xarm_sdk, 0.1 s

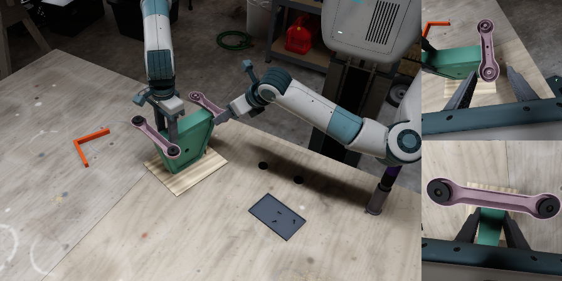R 619 -394 164, 0 0 -100, -29 -96 0, 47. L 474 -273 202, -16 -61 -78, -97 26 0, 68. Base. Camera 1270 158 976, -61 -37 -70, -53 85 0
right.set_servo_cartesian([618.6, -394.3, 164.3, 179.9, 0.1, -16.9])
right.set_gripper_position(311)
left.set_servo_cartesian([474.2, -273.0, 202.3, 179.8, -38.9, -104.8])
left.set_gripper_position(449)
base.move(0.0, 0.0, 0.0)

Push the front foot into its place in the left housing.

right.set_servo_cartesian([618.9, -394.0, 164.1, 179.8, -0.1, -17.0])
right.set_gripper_position(243)
left.set_servo_cartesian([479.3, -257.4, 222.2, 179.7, -38.9, -104.8])
base.move(0.1, -0.2, 0.0)
